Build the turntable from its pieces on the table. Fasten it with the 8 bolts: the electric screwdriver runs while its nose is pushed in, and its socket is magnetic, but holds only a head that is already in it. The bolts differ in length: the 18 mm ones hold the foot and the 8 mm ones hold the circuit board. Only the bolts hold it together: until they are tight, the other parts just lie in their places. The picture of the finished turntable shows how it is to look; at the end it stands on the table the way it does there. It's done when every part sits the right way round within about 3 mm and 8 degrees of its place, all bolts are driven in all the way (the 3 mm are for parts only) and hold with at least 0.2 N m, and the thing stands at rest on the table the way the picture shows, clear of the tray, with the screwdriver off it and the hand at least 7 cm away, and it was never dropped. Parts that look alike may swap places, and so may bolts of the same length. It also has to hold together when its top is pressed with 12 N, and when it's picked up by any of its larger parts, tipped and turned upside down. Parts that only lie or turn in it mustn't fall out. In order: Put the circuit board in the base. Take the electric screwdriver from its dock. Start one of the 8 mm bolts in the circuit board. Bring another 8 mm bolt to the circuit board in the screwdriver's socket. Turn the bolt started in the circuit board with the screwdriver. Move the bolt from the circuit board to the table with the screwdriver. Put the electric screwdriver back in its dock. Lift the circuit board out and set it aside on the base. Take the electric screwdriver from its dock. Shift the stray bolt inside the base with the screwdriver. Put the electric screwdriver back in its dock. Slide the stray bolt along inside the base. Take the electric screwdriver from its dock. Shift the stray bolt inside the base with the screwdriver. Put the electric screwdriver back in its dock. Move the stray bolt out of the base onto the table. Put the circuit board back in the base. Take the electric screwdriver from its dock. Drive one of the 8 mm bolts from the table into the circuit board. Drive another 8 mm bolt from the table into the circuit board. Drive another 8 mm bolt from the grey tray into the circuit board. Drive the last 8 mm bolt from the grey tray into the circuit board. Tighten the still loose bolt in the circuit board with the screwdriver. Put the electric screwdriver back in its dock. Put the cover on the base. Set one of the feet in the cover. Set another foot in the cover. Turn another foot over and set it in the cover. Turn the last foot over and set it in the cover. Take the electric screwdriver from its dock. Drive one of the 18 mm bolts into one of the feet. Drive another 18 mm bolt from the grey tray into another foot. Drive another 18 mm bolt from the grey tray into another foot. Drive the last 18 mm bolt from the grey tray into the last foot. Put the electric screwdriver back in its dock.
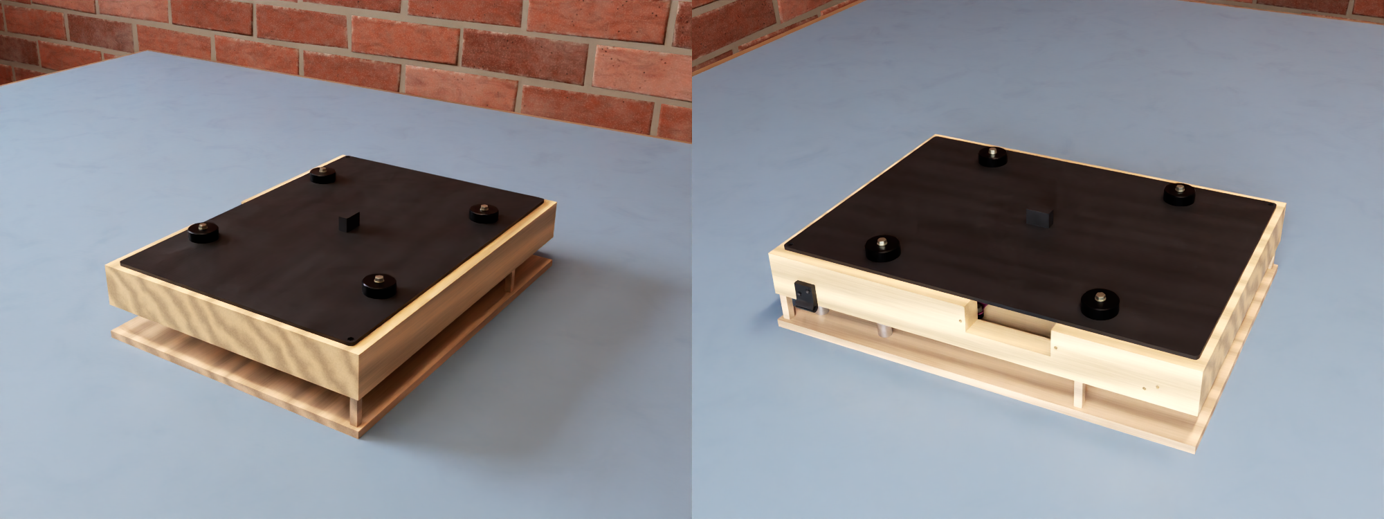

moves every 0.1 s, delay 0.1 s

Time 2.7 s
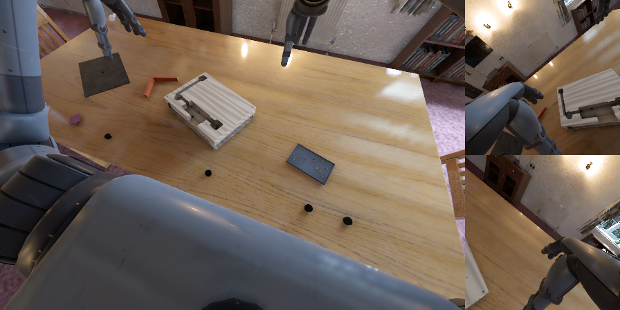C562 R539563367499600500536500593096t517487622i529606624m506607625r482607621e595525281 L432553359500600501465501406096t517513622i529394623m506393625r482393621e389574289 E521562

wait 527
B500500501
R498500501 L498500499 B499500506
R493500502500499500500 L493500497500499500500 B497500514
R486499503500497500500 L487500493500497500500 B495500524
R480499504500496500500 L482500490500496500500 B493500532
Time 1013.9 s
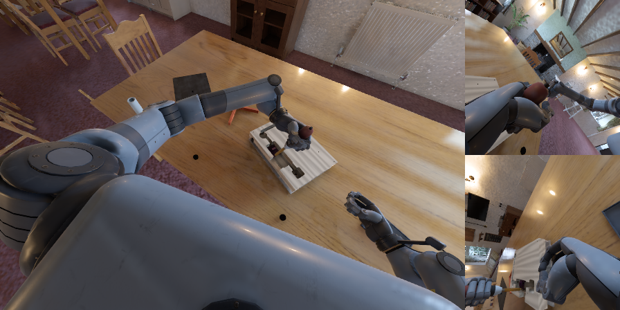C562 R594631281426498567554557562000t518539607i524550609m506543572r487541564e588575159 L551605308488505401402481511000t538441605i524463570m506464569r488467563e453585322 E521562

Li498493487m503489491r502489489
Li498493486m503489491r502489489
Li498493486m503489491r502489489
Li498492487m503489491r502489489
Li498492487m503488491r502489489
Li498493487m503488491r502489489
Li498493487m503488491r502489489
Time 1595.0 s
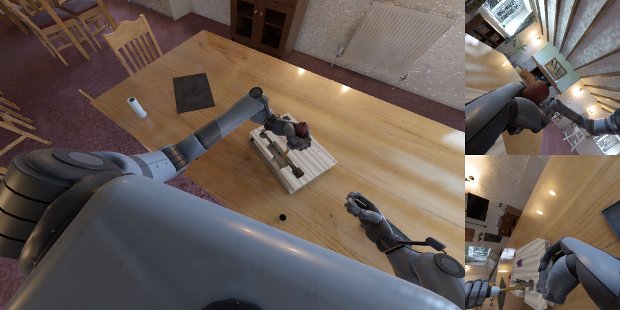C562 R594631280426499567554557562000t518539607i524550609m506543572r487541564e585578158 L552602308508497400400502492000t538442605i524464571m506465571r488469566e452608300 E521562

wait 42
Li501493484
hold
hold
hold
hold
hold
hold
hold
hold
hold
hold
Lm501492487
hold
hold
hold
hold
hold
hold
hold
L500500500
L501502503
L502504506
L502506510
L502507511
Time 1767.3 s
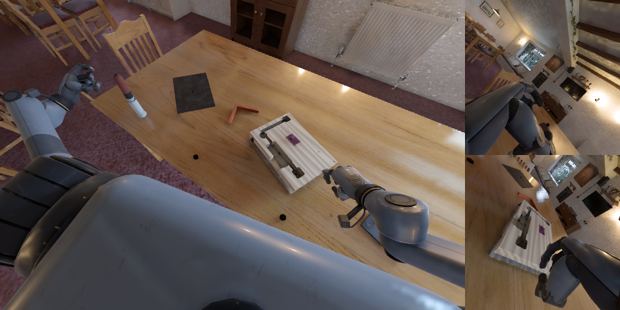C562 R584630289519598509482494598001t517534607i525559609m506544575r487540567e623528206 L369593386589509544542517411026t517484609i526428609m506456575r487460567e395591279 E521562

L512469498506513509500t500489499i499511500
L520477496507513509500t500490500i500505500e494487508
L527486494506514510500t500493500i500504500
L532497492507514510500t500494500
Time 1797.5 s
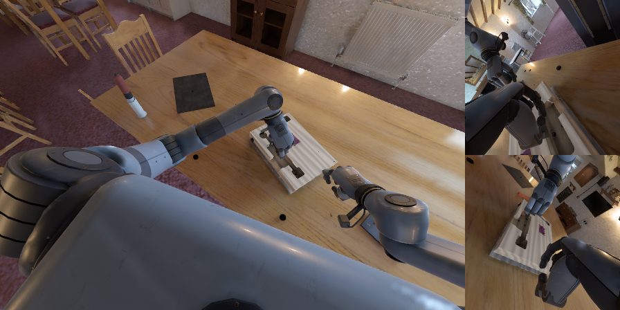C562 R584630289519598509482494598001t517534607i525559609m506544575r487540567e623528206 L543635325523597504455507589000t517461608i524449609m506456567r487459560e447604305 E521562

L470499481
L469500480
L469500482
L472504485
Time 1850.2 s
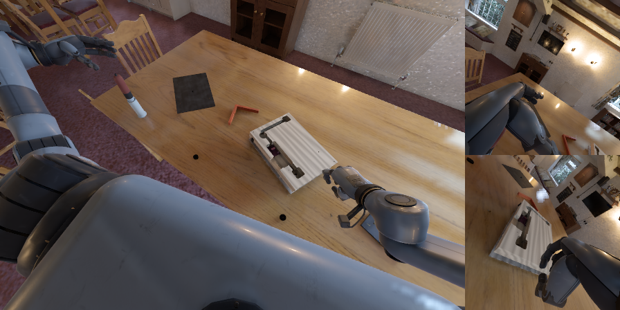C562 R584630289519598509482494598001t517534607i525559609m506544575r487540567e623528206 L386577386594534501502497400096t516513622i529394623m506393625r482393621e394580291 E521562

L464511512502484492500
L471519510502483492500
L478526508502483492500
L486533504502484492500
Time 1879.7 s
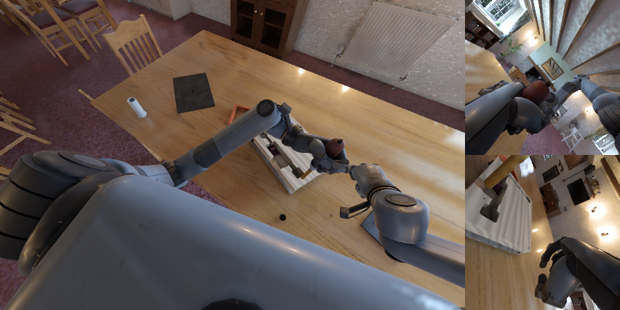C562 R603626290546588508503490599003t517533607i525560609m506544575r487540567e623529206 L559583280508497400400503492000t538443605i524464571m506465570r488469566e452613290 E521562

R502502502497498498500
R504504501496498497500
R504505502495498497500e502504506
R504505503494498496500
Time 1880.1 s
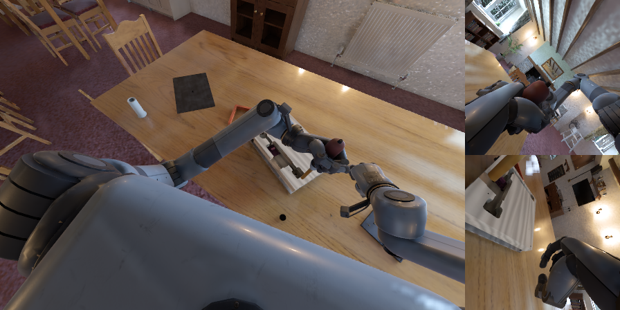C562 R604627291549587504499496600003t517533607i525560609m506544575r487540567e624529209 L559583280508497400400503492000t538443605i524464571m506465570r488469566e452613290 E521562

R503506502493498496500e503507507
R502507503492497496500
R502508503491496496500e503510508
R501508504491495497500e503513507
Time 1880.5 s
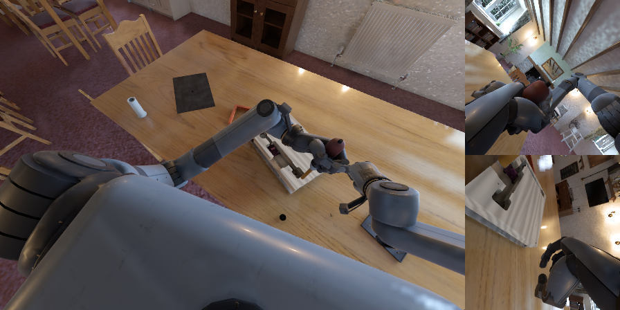C562 R606630292555584496495508600003t517533607i525560609m506544575r487540567e625533213 L559583280508497400400503492000t538443605i524464571m506465570r488469566e452613290 E521562

R499510503490495498500e503514507
R497511503489495499500e503516509
R495512502488495500500e502518507 Le499501502
R494512501488495501500e502519505
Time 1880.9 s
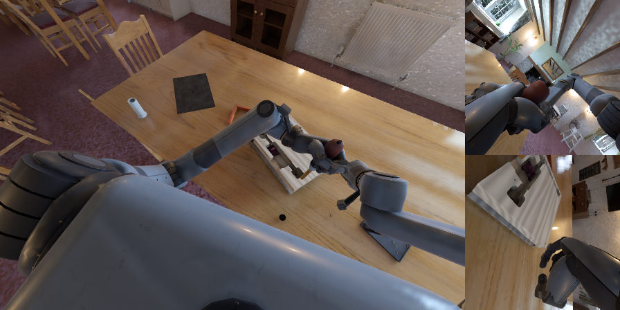C562 R605636293556581486487525596003t517533607i525560609m506544575r487540567e627540216 L559584280508497400400503492000t538443605i524464571m506465570r488469566e451613290 E521562

R492511501488494502500e501522503
R490510499487493504500e500522501 Le500499501
R489510497487493506500e500523499
R488510496488493508500e498524496 Le499497500
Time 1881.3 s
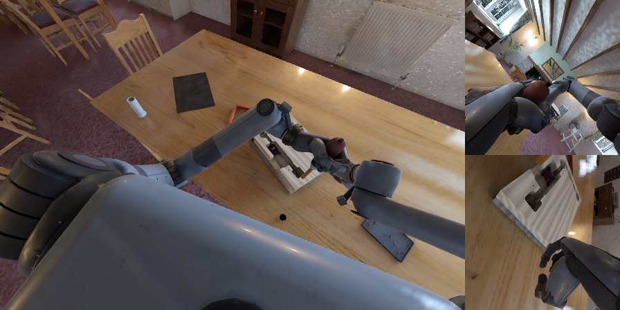C562 R601639292553581476476542587003t517533607i525560609m506544575r487540567e627548217 L559582280508497400400503492000t538443605i524464571m506465570r488469566e452613290 E521562

R487509496489493509500e497526493
R488507494490493510500e496524491
R488507492491493512500e495525488
R490504492492493514500e494523485
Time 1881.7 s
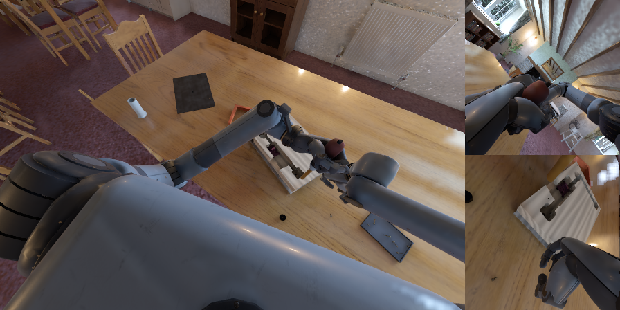C562 R595644289543584468459550576003t517533607i525560609m506544575r487540567e625561212 L559583280508497400400503492000t538443605i524464571m506465570r488469566e451613290 E521562

R491502491493494514500e492522484
R493500490495494515500e491521482
R495499489497494515500e491519480
R497498488498495515500e490517479
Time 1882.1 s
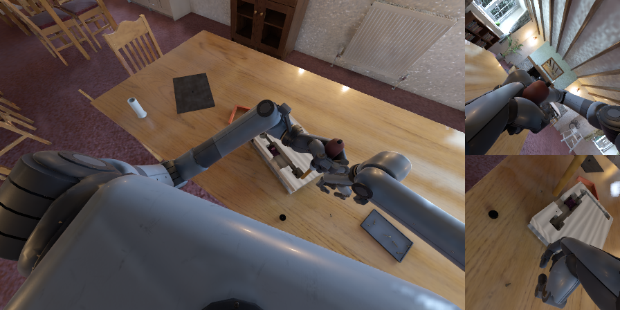C562 R591644284526590465441544568003t517533607i525560609m506544575r487540567e622570204 L559583280508497400400503492000t538443605i524464571m506465570r488469566e451613290 E521562

R499496488499495515500e489515478
R501495488501496514500e488513478
R503494487502497513500e488510478
R505493487503498512500e488508479
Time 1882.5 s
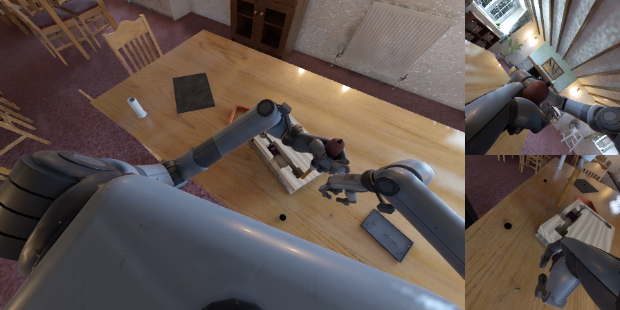C562 R590643279508594467428528564003t517533607i525560609m506544575r487540567e616576194 L559583280508497400400503492000t538443605i524464571m506465570r488469566e451613290 E521562

R505493488504498511500e489506480
R506493488504498509500e490505482
R507493489504499508500
R506494490504500507500
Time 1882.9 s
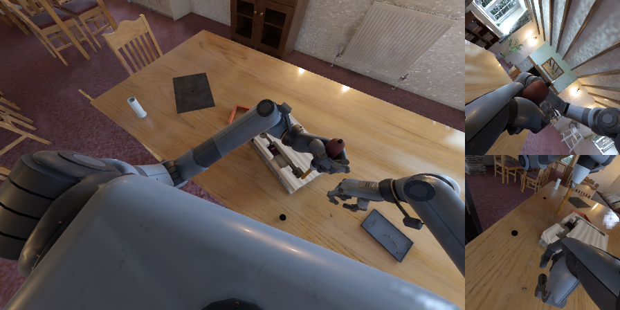C562 R593639274494596474424513564003t517533607i525560609m506544575r487540567e612577186 L559583280508497400400503492000t538443605i524464571m506465570r488469566e451613290 E521562

R506495491504500505500e491502488
R505495493503500504500
R503496494502500503500
R503497496502500502500
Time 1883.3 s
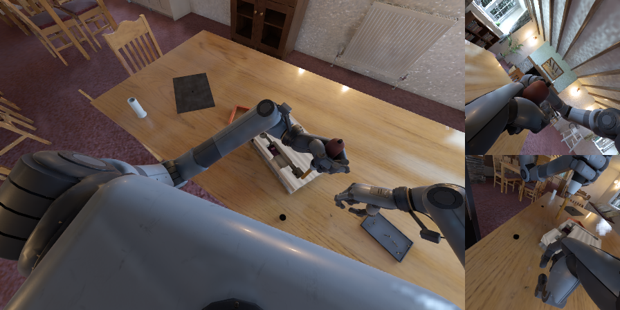C562 R595638271488597479423505564003t517533607i525560609m506544575r487540567e609578182 L559583280508497400400503492000t538443605i524464571m506465570r488469566e451613290 E521562

hold
R500499499
hold
R500500500
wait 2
R499504499
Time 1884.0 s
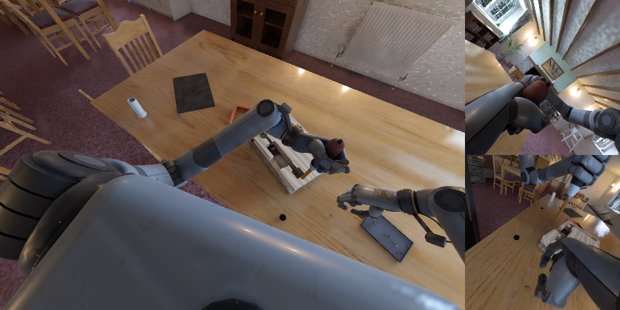C562 R595637270487597480423503564003t517533607i525560609m506544575r487540567e608578180 L559583280508497400400503492000t538443605i524464571m506465570r488469566e451613290 E521562

R499510499
R501519499
R502528499
R501528500
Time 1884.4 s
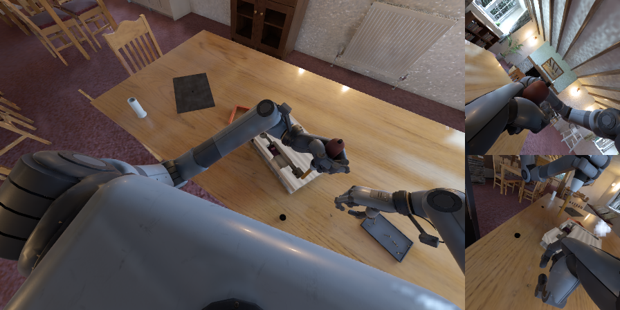C562 R595644270487597480423503564003t517533607i525560609m506544575r487540567e607580181 L559583280508497400400503492000t538443605i524464571m506465570r488469566e451613290 E521562

R499522500
R499512500
hold
hold
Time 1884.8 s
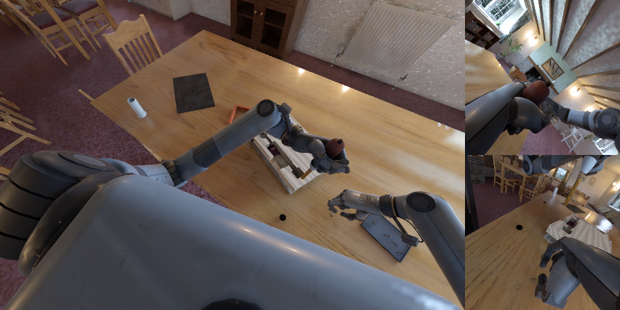C562 R595652270487597480423503564003t517533607i525560609m506544575r487540567e606583182 L559583280508497400400503492000t538443605i524464571m506465570r488469566e451613290 E521562

hold
hold
R499500500
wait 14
R500500500500499500500
R499503500500496500500
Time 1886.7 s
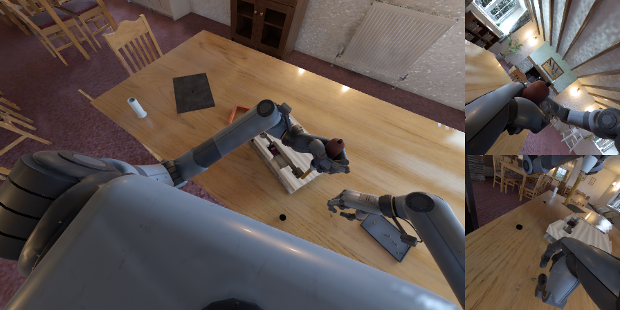C562 R595652270487597480423503564003t517533607i525560609m506544575r487540567e606583182 L559583280508497400400503492000t538443605i524464571m506465570r488469566e451613290 E521562

R498508500500492500500
R498514500500486500500
R498518500500482500500
R498517501500486500500
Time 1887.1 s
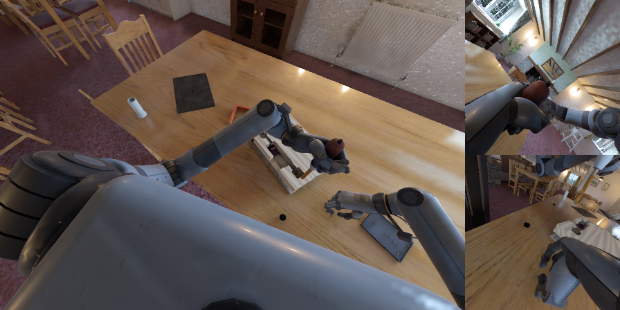C562 R594658270491597478412503547003t517533607i525560609m506544575r487540567e608585189 L559583280508497400400503492000t538443605i524464571m506465570r488469566e451613290 E521562

R499513501500492500500
R499509500
R500505500500499500500
R500503500
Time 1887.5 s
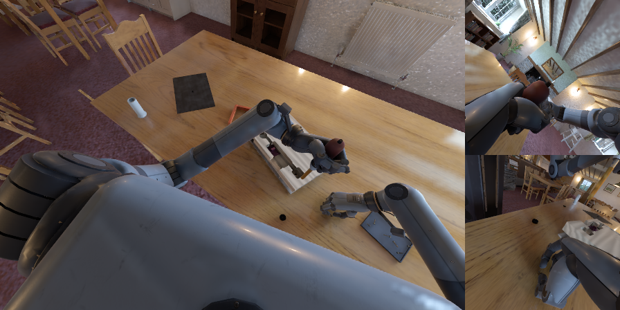C562 R594662270492597477409502540003t517533607i525560609m506544575r487540567e608588192 L559583280508497400400503492000t538443605i524464571m506465570r488469566e451613290 E521562

R500502500
R500501500
R500501500
Rt499500501
hold
Rt499499501
hold
Rt499499502
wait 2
Rt499500501i500498500
Rt500504500i500495500
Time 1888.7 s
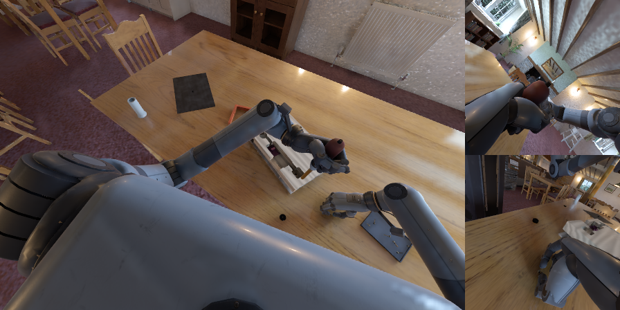C562 R595662270492597477409502540002t518533607i525560609m506544575r487540567e608588192 L559583280508497400400503492000t538443605i524464571m506465570r488469566e452613290 E521562

hold
Ri500495500
Rt500503500i500495500
Ri499495500
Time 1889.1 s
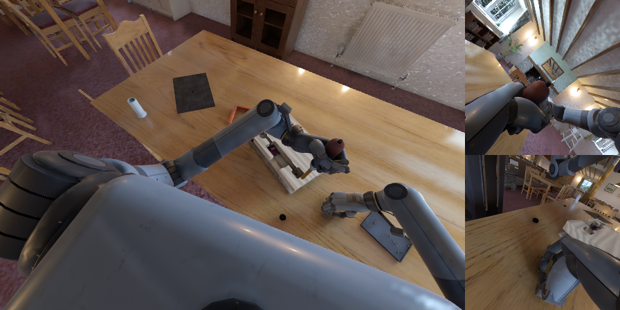C562 R595662270492597477409502540000t518536607i525554609m506544575r487540567e608588192 L559583280508497400400503492000t538443605i524464571m506465570r488469566e451613290 E521562

Rt500503501
Rt499503501
Rt499504501
R499500500t499501500
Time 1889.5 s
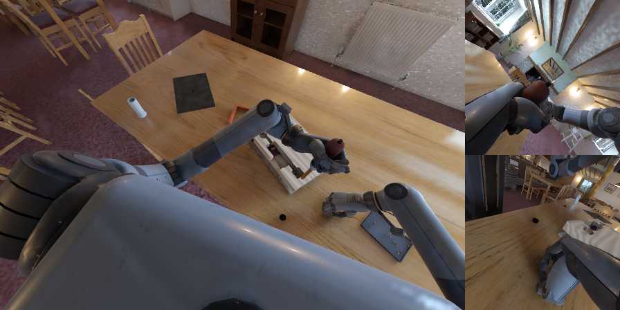C562 R595662270492597477409502540000t518538607i524551609m506544575r487540567e608588192 L559583280508497400400503492000t538443605i524464571m506465570r488469566e451613290 E521562

R499499500i500497498m500500499
R499497500t501501498i500496497m500500497r500500497
R500494500t501502499
R500495500m500500497r500500497
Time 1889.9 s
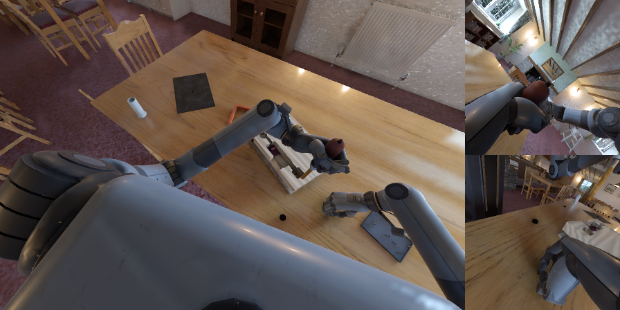C562 R594661270492597477409502541000t517538607i524550609m506544572r487540564e609587191 L559583280508497400400503492000t538443605i524464571m506465570r488469566e451613290 E521562

Ri500497498m500500497r500500497
Rm500500497
Rm500500497r500501498
Rm500500497r500501498
hold
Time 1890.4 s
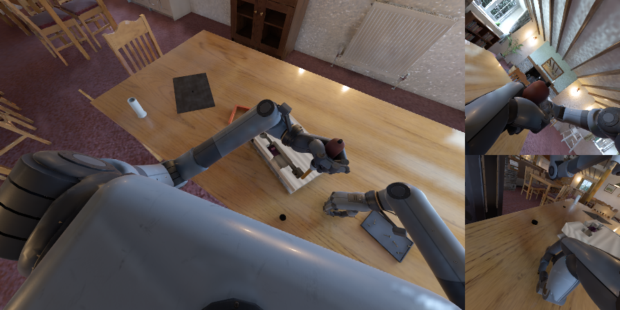C562 R594660270492597477409502541000t517538607i524550609m506544568r487540561e609587191 L559583280508497400400503492000t538443605i524464571m506465570r488469566e451613290 E521562

Rr500501499
hold
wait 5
R500496499
R499490499
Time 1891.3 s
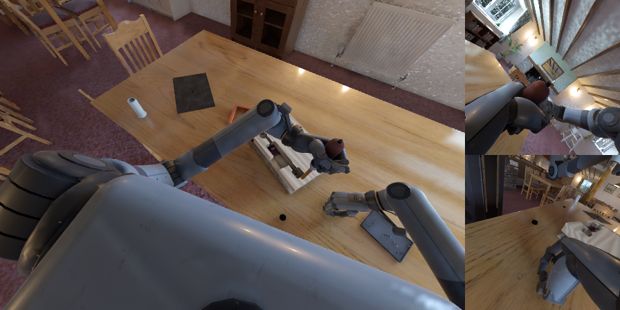C562 R594660270492597477409502541000t517538607i524550609m506544567r487542560e609587191 L559583280508497400400503492000t538443605i524464571m506465570r488469566e451613290 E521562

R499484500499502500500
R500480501496506500500
R500481503491512500500
R500486505487518501500
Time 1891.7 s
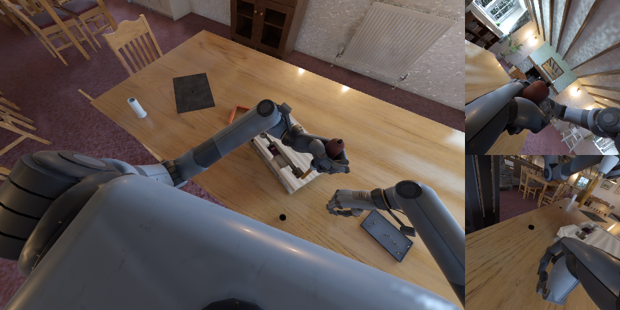C562 R594652271490595471413506549000t517538607i524550609m506544567r487542560e610584191 L559583280508497400400503492000t538443605i524464571m506465570r488469566e451613290 E521562

R499491506484522502500
R500493506482524503500
R501495506482524505500
R501496506483525507500
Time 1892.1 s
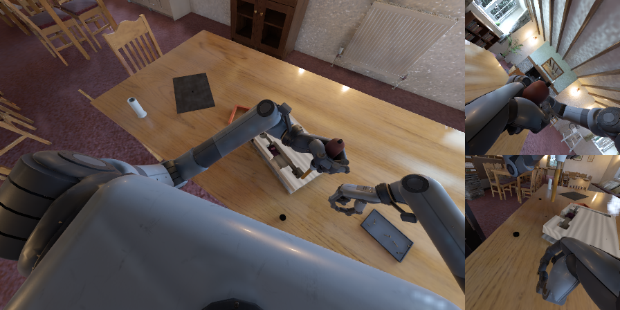C562 R594648273472584454434519573000t517538607i524550609m506544567r487542560e611584193 L559583280508497400400503492000t538443605i524464571m506465570r488469566e451613290 E521562

R501496506484525509500
R501496505484525510500
R502496505485525511500
R502496504487525513500
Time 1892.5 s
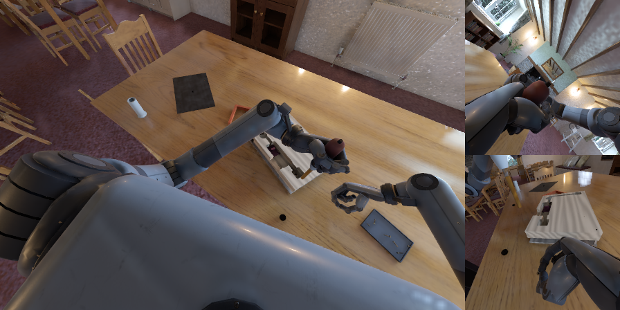C562 R593646275442565451462531587000t517538607i524550609m506544567r487542560e611586194 L559583280508497400400503492000t538443605i524464571m506465570r488469566e451613290 E521562

R502497503488525514500
R502497503489525515500t502503499
R501497502491525516500 L503497498
R500497501493526517500 L509494496e504496508
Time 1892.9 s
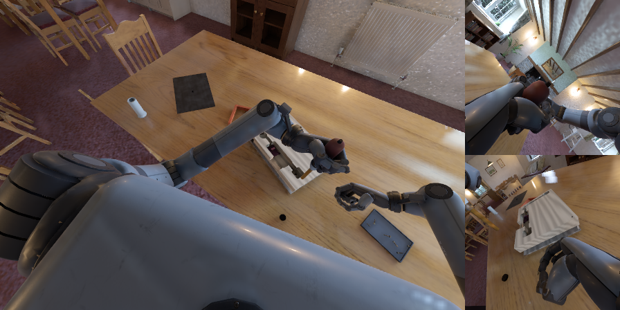C562 R593643277417544467485540591000t517538607i524550609m506544567r487542560e608587191 L559583280508497400400503492000t538443605i524464571m506465570r488469566e451613290 E521562

R500498501494525518500 L517489492e508491517
R499498501496525518500 L525485489e514488521
R499497501498525519500 L532481487e519482527
R498497501500525519500 L536480485e522475534
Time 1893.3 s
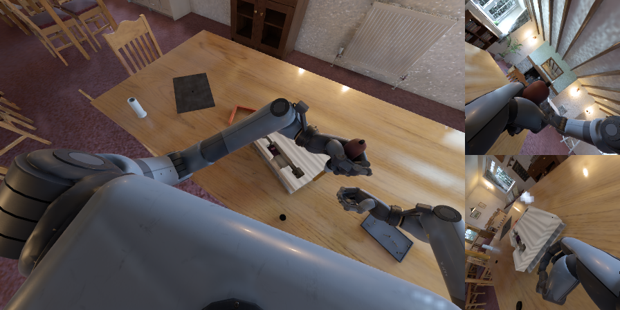C562 R592641280401514505511547588000t518538607i524550609m506544567r487542560e599591181 L570577276507497400400503492000t538443605i524464571m506465570r488469566e458608299 E521562

R498497501501525519500 L537479485e524469536
R497497500503525519500 L535479486e526468530
R496497500505525517500 L533479487
R496497500505523516500 L531481487
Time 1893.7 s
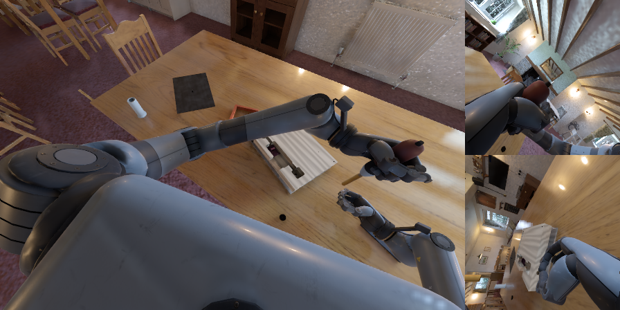C562 R591638282410486542530549582000t518538607i524550609m506544567r487542560e584596172 L585568269507497400400503493000t538442605i524464571m506465570r488469565e470596310 E521562

R497498500505517512500 L525484490
R498499501504511507500 L517489494
R498499502502506504500 L509494498
L503497500
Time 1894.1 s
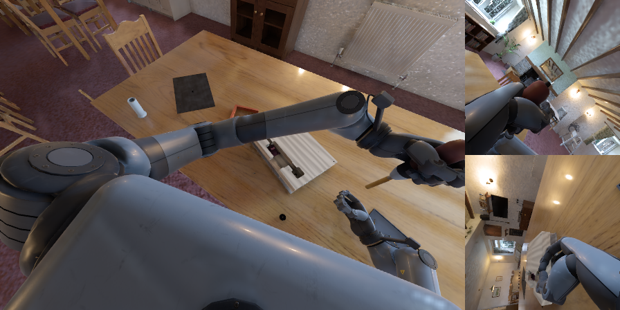C562 R591637283423472557539550578000t518538607i524550609m506544567r487542560e573599170 L594563266508497400400503492000t538442605i524464571m506465570r488469565e479592310 E521562

hold
R500500499500500500500 L499499500501499500500
hold
Lm500492488
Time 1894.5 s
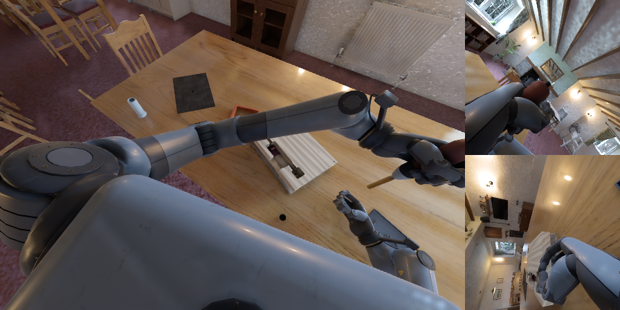C562 R591637282423472557539550577000t518538607i524550609m506544567r487542560e573599169 L594563266509497400400503491000t538442605i524464571m506465570r488469565e479592310 E521562

hold
hold
hold
hold
hold
hold
Lm500492487
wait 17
R499499500 L500500499
R499497500500503500500 L500503499
R499495500500506500500 L500508500e499501500
R500492499499509500500 L499516499
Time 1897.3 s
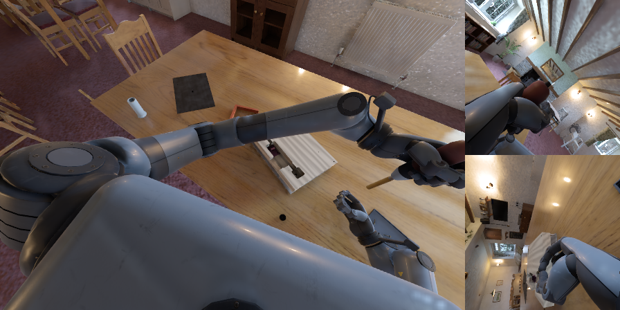C562 R591636283425472559541550576000t518538607i524550609m506544567r487542560e572599169 L594564266509497400400503491000t538442605i524464571m506465570r488469565e478592310 E521562

R500488499499513500500 L499523499
R499486499500515499500 L500525499
R499487499500514500500e482490487 L500523500
R500490500499510500500 L500517500
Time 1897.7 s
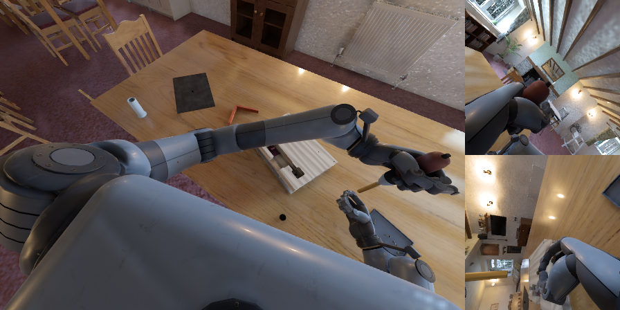C562 R592631283439473575557550565000t518538607i524550609m506544567r487542560e563595162 L594576266509497400400503491000t538442605i524464571m506465570r488469565e477596307 E521562

R500494500499506500500 L501511500
R500498499500503500500 L501505501
hold
L499499500
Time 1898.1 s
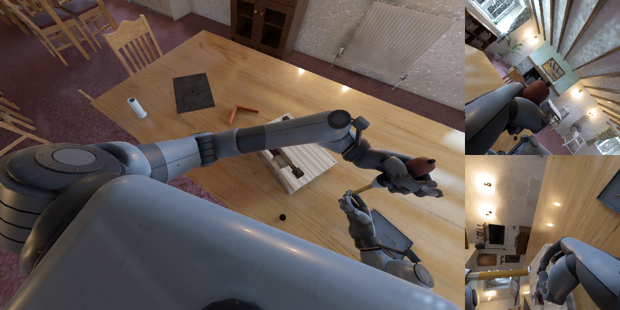C562 R592629283444473578561551561000t518538607i524550609m506544567r487542560e561593160 L594579266509497400400503491000t538442605i524464571m506465570r488469565e477597305 E521562

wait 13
Lm500492486
hold
hold
Ri500497499
hold
hold
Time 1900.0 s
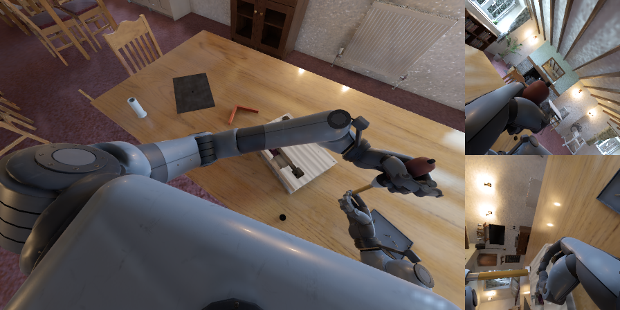C562 R592629283443473578561551561000t518538607i524550609m506544567r487542560e561593160 L594579266509497400400503491000t538442605i524464571m506465570r488469565e477597306 E521562

Rt501503498i500497498
Lr499490489
Lm500492487
hold
hold
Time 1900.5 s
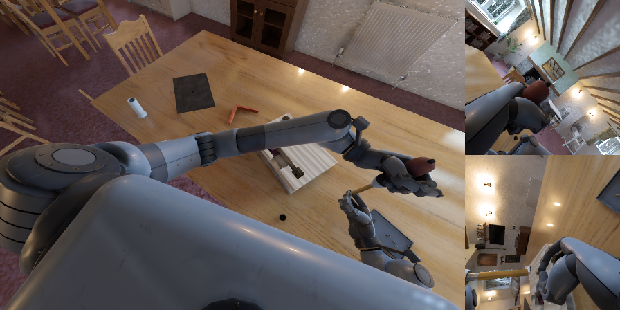C562 R592629283443473578561551561000t518538607i524550609m506544567r487542560e561593160 L594579266509497400400503491000t538442605i524464571m506465570r488469565e477597306 E521562

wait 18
R501496499t502504498
R503491498501498500500
R503489498m500500501
R502491499
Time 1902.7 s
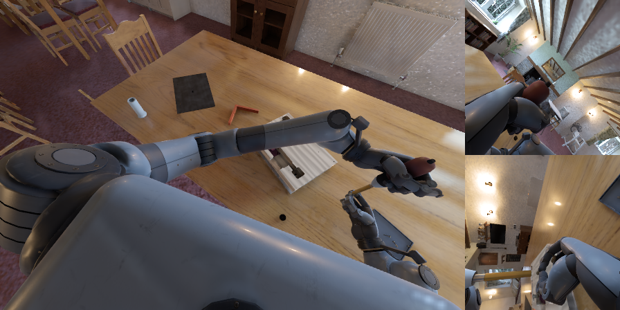C562 R593626282442473577560550563000t518538607i524550609m506544567r487542560e562592160 L594579266509497400400503491000t538442605i524464571m506465570r488469565e477597306 E521562

R500493500
R499495500
R499497500
R499498501
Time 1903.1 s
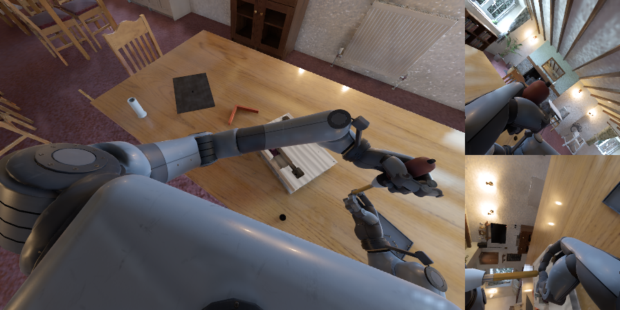C562 R593624282442473577560550563000t518538607i524550609m506544568r487542560e563591159 L594579266509497400400503491000t538442605i524464571m506465570r488469565e477597306 E521562

R498499502
R498499502 L500500500500500501500
R498499502
R498499503
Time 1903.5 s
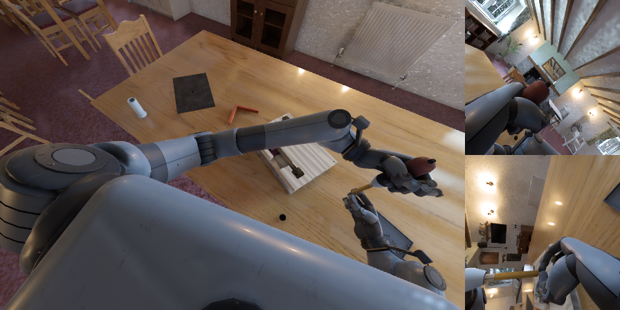C562 R593624283442473577560550563000t518538607i524550609m506544568r487542560e563591159 L594579266509498400400502491000t538442605i524464571m506465570r488469565e477597306 E521562

R498499502498500498500
R500498500494500495500
R501497498491500493500 L499499498
R501497498491500493500
